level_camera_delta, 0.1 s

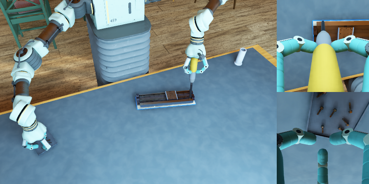R -434 946 551, 1 100 -1, 90 0 43, 25, tips 0 -20 133, 18 10 133, -18 10 133. L 267 789 865, 1 96 -28, -81 -15 -56, 24, tips 0 23 132, 17 -9 132, -16 -9 132. Base. Camera 986, 0 73 68, 100 0 0

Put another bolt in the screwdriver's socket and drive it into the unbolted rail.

R500499500500500500501t500500500i500500500m500500500 L498501532499500500485t501485490i479514481m515507489 B500500500
